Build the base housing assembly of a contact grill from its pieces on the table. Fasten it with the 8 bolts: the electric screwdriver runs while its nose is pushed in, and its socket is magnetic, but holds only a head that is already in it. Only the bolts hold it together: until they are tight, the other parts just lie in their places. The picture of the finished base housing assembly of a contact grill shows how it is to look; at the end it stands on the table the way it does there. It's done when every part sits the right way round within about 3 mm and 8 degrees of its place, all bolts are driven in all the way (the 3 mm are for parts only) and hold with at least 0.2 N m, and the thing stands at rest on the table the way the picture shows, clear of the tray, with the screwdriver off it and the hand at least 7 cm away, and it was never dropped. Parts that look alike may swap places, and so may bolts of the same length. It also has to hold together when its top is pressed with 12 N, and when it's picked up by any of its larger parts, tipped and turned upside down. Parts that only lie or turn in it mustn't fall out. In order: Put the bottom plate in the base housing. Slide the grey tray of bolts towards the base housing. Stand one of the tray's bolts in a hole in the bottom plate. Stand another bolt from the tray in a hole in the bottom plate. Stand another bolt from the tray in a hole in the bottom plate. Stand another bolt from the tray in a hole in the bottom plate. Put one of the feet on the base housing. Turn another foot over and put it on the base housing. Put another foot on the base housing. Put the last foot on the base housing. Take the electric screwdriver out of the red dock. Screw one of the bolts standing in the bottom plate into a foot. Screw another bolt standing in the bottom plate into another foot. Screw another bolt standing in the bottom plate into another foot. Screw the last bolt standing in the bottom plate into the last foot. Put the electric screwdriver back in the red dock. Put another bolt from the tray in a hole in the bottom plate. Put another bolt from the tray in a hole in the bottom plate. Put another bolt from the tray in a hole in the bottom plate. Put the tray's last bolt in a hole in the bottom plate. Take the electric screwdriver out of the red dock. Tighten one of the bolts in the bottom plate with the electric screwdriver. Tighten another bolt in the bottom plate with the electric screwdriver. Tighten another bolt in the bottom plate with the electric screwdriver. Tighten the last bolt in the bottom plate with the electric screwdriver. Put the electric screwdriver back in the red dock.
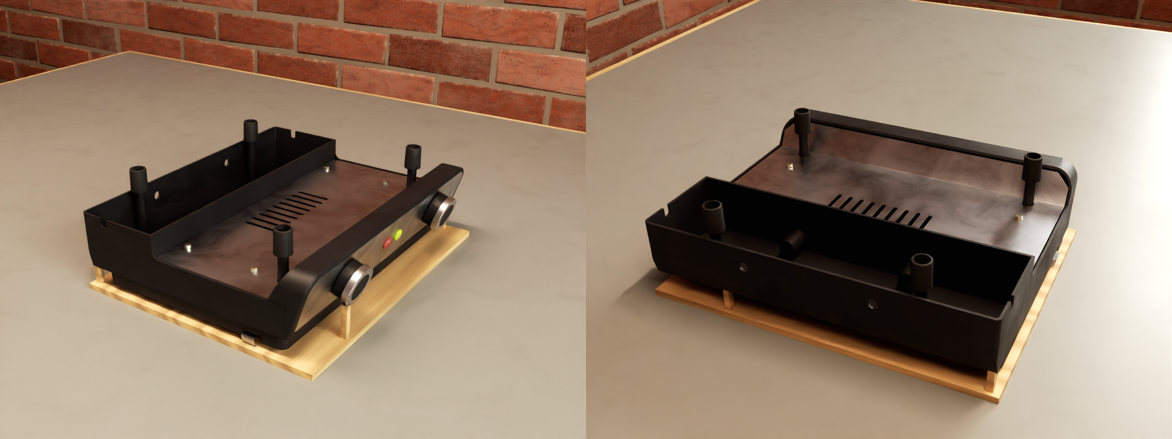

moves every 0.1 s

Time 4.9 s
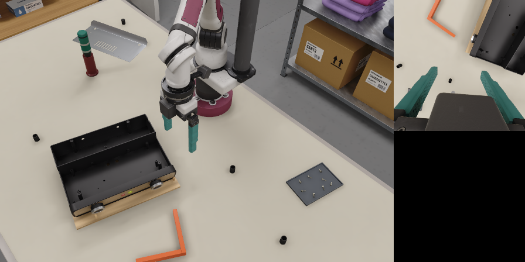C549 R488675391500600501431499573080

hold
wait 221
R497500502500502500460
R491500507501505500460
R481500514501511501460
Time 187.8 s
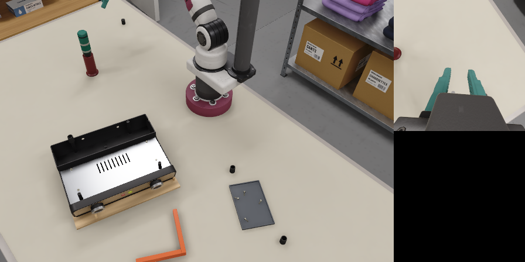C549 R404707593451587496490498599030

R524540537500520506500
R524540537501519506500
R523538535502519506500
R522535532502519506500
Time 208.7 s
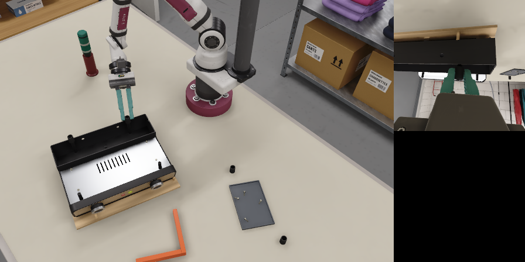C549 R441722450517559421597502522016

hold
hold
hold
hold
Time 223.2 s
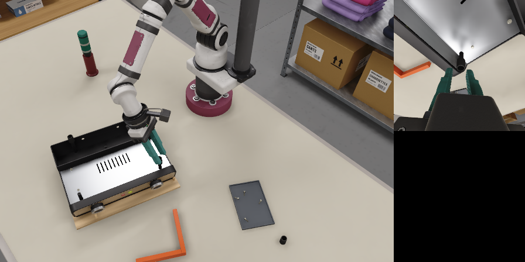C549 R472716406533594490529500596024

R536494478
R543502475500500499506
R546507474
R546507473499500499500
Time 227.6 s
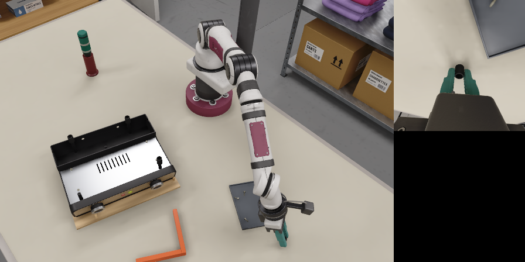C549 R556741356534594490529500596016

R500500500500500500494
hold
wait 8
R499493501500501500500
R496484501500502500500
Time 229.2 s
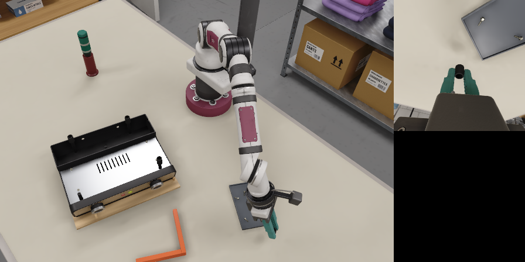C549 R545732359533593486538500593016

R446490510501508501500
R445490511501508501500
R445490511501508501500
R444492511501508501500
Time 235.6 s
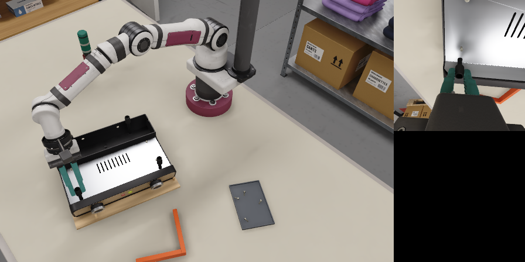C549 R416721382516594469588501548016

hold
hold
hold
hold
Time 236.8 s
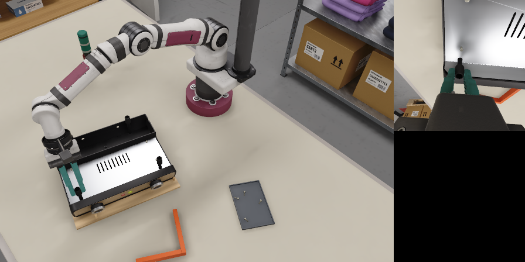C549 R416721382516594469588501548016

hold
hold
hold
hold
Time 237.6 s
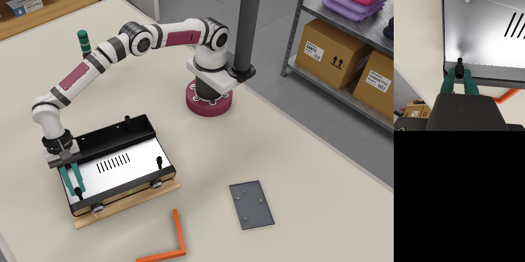C549 R416721382516594469588501548016

hold
hold
hold
hold
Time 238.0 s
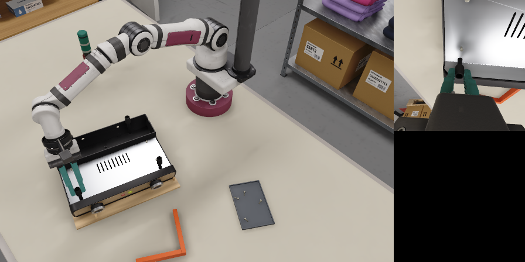C549 R416721382516594469588501548016

hold
hold
R500501500500500500514
R500501500500500500508
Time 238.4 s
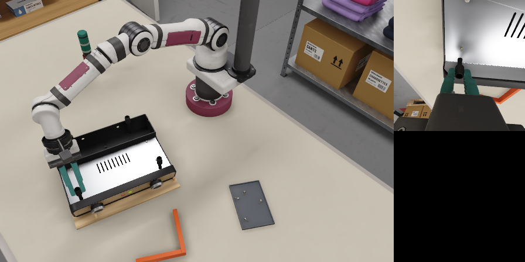C549 R416721382516594469588501548016

hold
hold
R500498501
R499491503501500500500
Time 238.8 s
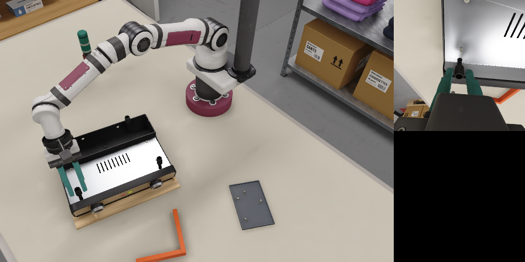C549 R416721382516594469588500548024

R497483509503501501500
R495478522505501502500
R493479535506501503500
R492484546506501503500
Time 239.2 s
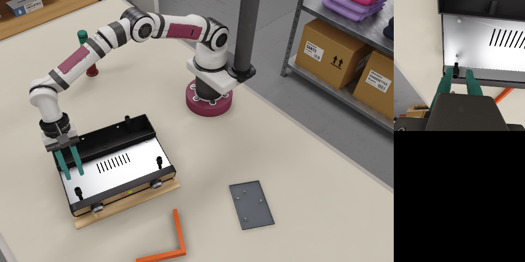C549 R414712392513596474589501546024

R492490553506501502536
R492491556507500502500
R492490556508500502500
R492491557508501503500
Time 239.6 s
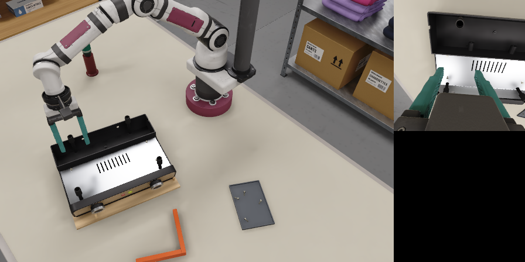C549 R410708415509598482589500545060

R492492558507501503500
R492490557507501502500
R492489555508501502500
R492489556508501502500
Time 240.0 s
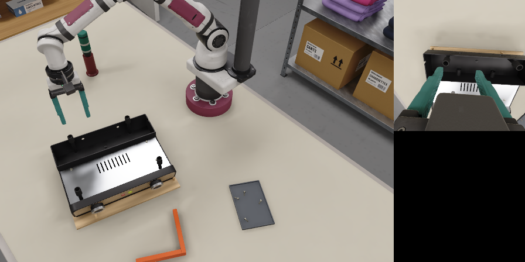C549 R407704437505599490590500544060

R492490557508500502500
R492491557508500502500
R493490557508501503500
R493490558507501503500
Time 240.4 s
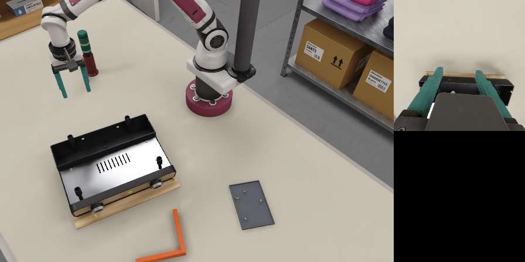C549 R404700460500600499590500543060

R492491558507501502500
R492491558508501502500
R492490557508501503500
R492490557508501503500
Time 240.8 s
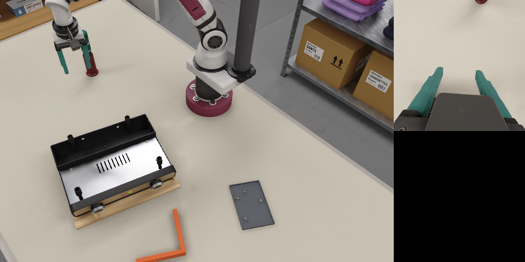C549 R401696483497600508591500542060

R491489558508501502500
R490489558508501502500
R490490557507501503500
R491490557507501503500
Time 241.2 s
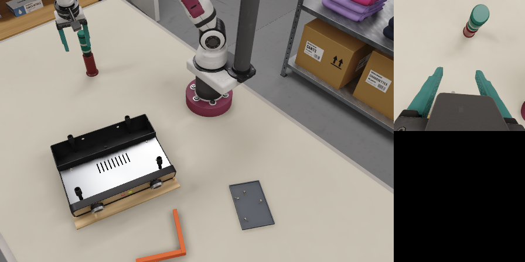C549 R397692506494598516591499541060

R491490557508501503500
R491490556508501502500
R492491552507500502500
R494497543506500502500
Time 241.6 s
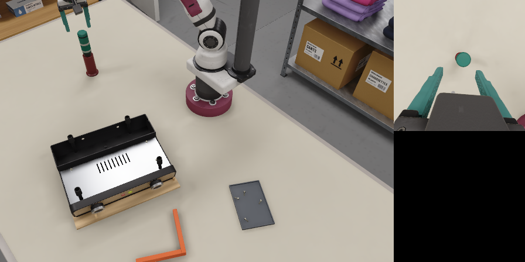C549 R394688528491597525592498540060

R495505532505501502500
R497512518
R498513508502500501500
R499509502
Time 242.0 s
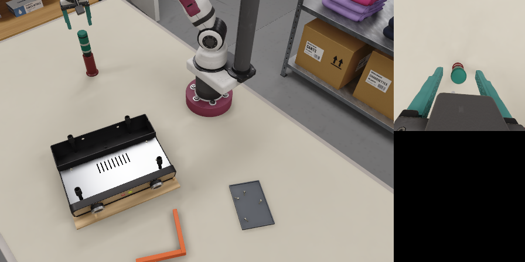C549 R392692534490595528592498539060

hold
R500501500
hold
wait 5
R501505499
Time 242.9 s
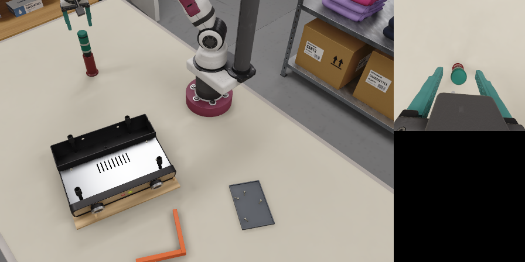C549 R392693534490595528592498539060

R501513498
R501524498
R500533499
R499537500500500500486
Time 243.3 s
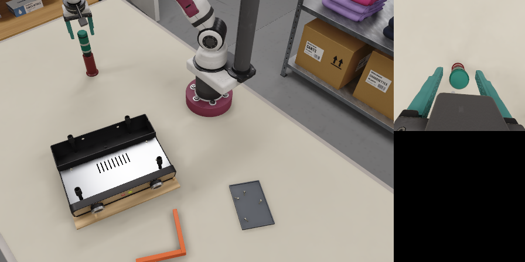C549 R393704534490595528592498539060

R499536500
R500530500
R501524499
R501515499
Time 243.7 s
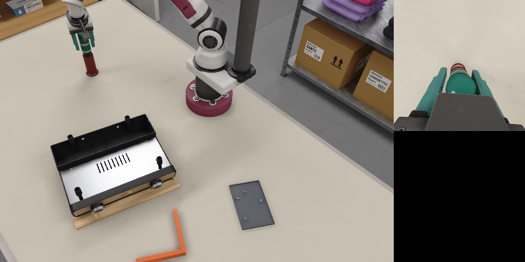C549 R393715534490595529592498539046

hold
R500501500
hold
R500500500500500500460
R500500500500500500460
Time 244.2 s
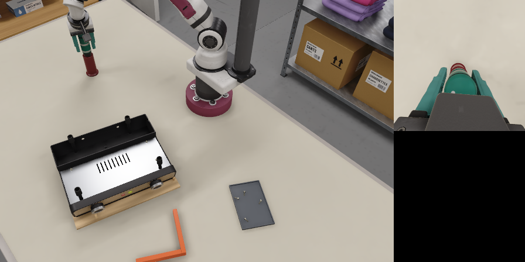C549 R393716534490595528592498539039

R500500500500500500460
R500500500500500500465
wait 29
R500496500
R500487501
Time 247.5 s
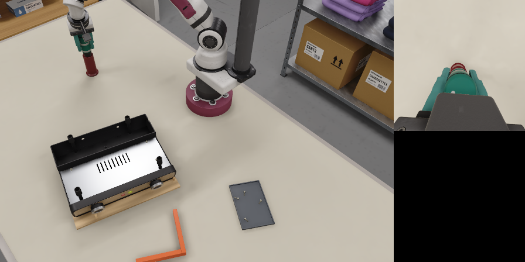C549 R393715534490595528592498539035

R500476501
R501467500
R500464499
R499463499
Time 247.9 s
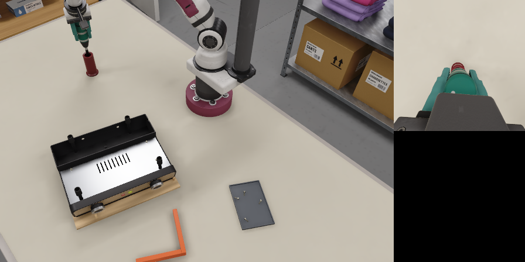C549 R393702534490595528592498539035

R499464498
R499463497
R498468488
R495480472500500498500
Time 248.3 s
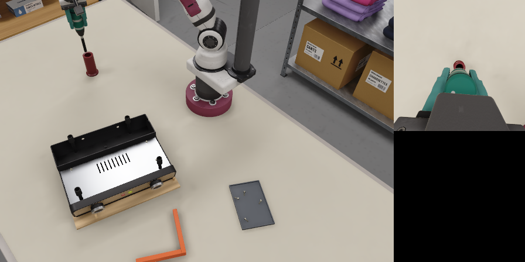C549 R392689530490595528592498539035

R492492458500500497500
R490499450499500497500
R490501447499500497500
R492501445499500497500
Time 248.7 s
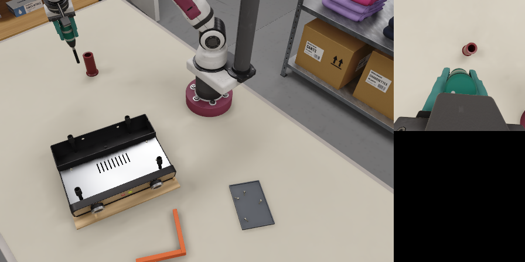C549 R389688510495596528592493539035

R495501445499500497500
R499501445499500497500
R503502446499500496500
R508503445498500496500
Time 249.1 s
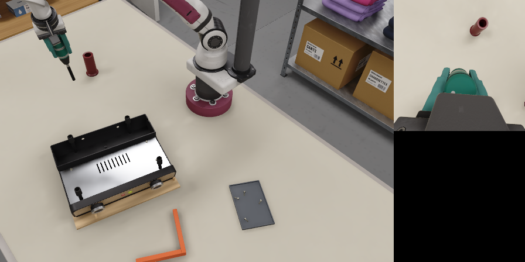C549 R389689487500596528592489539035

R513503446499499497500
R520503448499500497500
R525502450499500496500
R530502452498500496500
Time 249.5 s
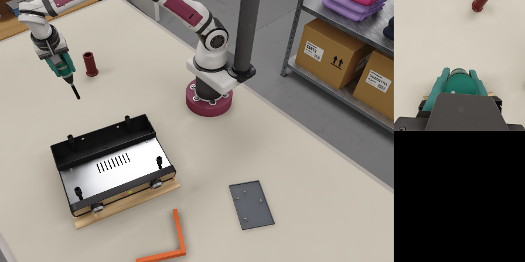C549 R397690466504596527591485539035

R534502456499500496500
R538501459499500496500
R541500463499500496500
R544500466499500496500
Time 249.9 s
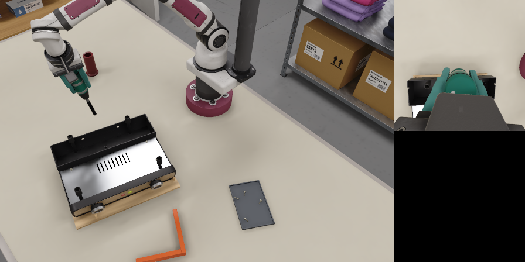C549 R413691450508596526590482540035

R546502470499501496500
R550503474499501495500
R552503478499500495500
R553503480499500496500
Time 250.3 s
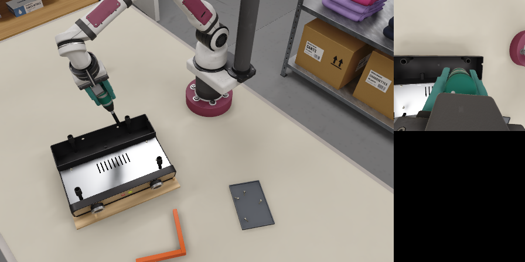C549 R433692440512596526589478540035

R548505483499501496500
R539508488
R527511492500500497500
R515514496
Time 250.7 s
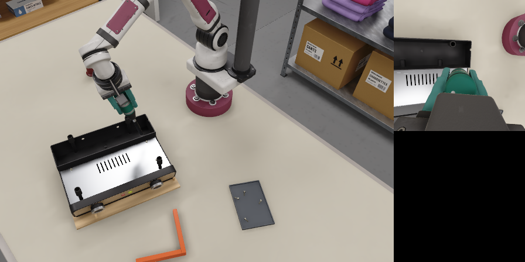C549 R447696435516595525588475540035

R506513499
R502507500
hold
hold
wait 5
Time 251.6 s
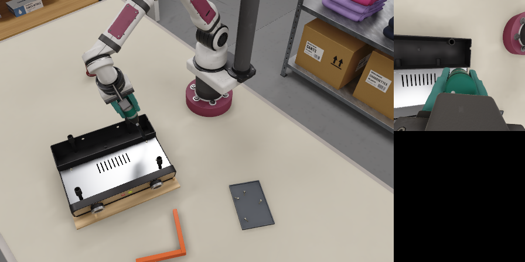C549 R448699435516595525588475540035

hold
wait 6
R501503500
R501507500
R501509499
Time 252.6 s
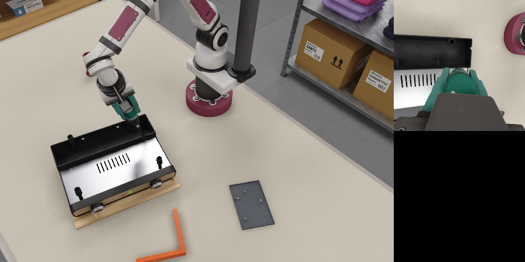C549 R448701435516595525588475540035

R501508499
R501506500
R501504500
R501501500
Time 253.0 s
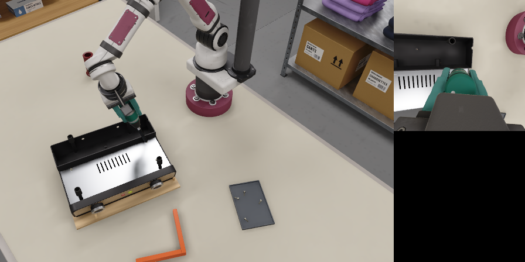C549 R449703435516595525588474540035

hold
R502500500
R504499500499500501500
R507498499499497506500
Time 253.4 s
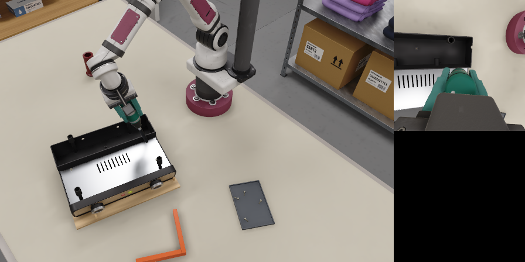C549 R450703435515596524588476540035

R510497499500492511500
R511497498500489513500
R511498498500487513500
R510499499501485511500
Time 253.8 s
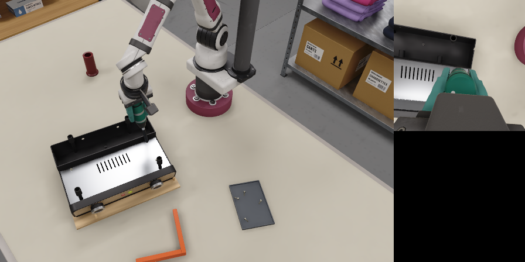C549 R454702434492597525583493555035

R509499499501483510500
R506499499501482506500
R502499499500482502500
R500500499500483499500
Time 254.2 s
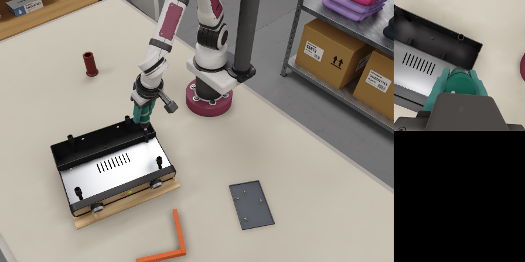C549 R457702433479595522569499572035

R500499499500487499500
R500499499501499499500
R501499500501512499500
R501500501500518499500
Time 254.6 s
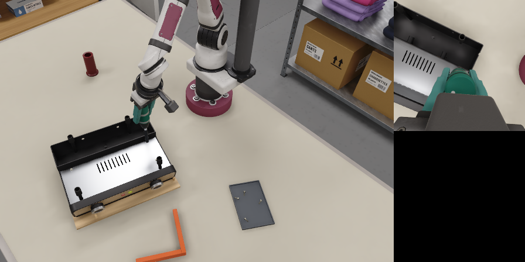C549 R457702433480595523569498572035

R501499501500519500500
R501499501500519500500
R501498501500517500500
R501494501500510500500
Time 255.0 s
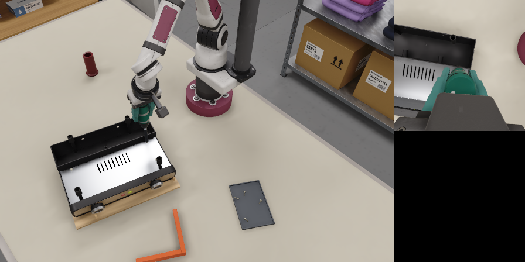C549 R457701434486595527585498553035

R501489501
R501485500
R500485499
R500491499
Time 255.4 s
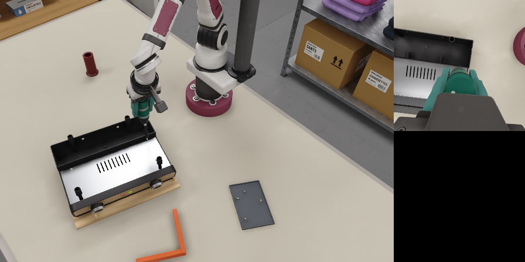C549 R457696434486595527585498552035

hold
R500499500
hold
hold
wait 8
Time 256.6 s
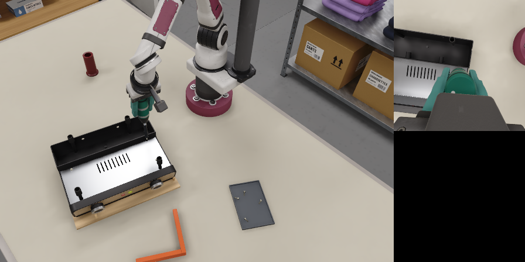C549 R457696434486595527585498552035

R499503500
R499509500
R499511499
R499509499
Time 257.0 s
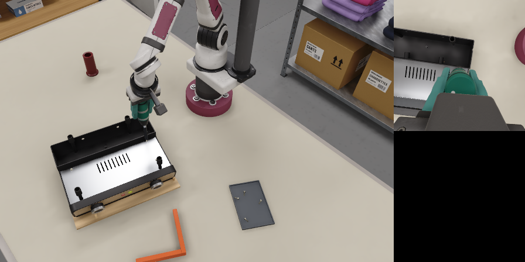C549 R456699434486595527586498552035

R499506499
R499505500
R499504500
R499503501
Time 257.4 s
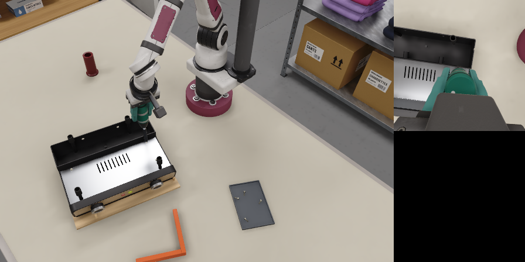C549 R456701433486595527585498552035

R499502501
R498502501
R495502500500498496500
R491503500499494490500
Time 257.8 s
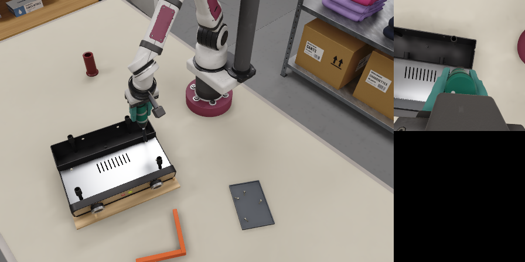C549 R455701433487596527585496553035

R487504501499490486500
R486504501499488486500
R486505501499487487500
R487506500498486487500
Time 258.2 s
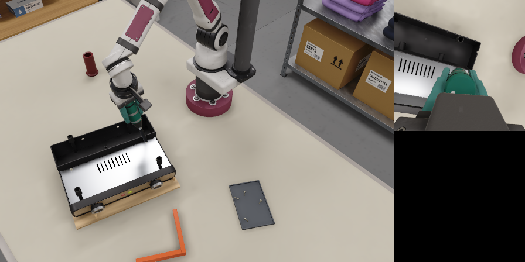C549 R449702433504597524573481565035

R490505499496485490500
R495501498495483496500
R499499499494481500500
R499499499494481500500
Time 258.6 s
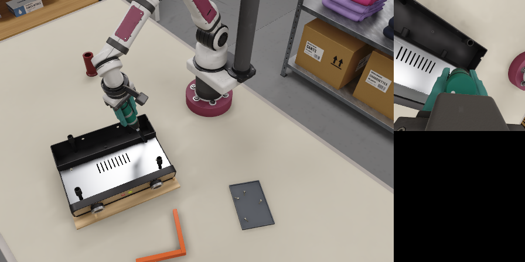C549 R447704433506598519554480582035

R499499499497492499500
R500500500502507500500
R501499501505516500500
R501499501506519500500
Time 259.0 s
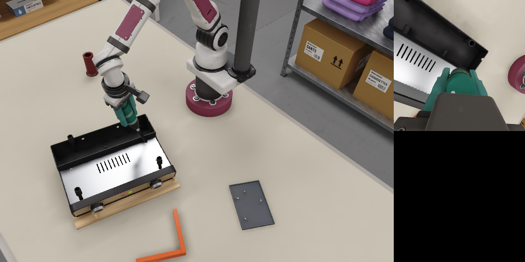C549 R447704433507598520556480580035

R501499501506518500500
R501500501506517500500
R504498500502508504500
R509497500499497510500
